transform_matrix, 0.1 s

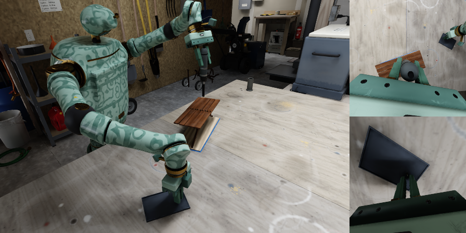R 611 -401 24, 0 0 -100, 17 98 0, 10. L 617 11 373, 31 -26 -91, -64 -77 0, 31. Base. Camera 782 -847 601, -30 82 -48, 95 31 -6
right matrix: -0.985 0.174 -0.003 0.611 0.174 0.985 -0.002 -0.401 0.003 -0.002 -1.000 0.024; gripper: 0.010
left matrix: 0.705 -0.639 0.309 0.617 -0.583 -0.770 -0.260 0.011 0.404 0.003 -0.915 0.373; gripper: 0.031
base: 0.000 0.000 0.000

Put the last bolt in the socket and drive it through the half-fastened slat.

right matrix: -0.985 0.173 -0.001 0.611 0.173 0.985 -0.002 -0.401 0.001 -0.003 -1.000 0.017
left matrix: 0.705 -0.639 0.309 0.617 -0.583 -0.770 -0.260 0.011 0.404 0.003 -0.915 0.374; gripper: 0.000
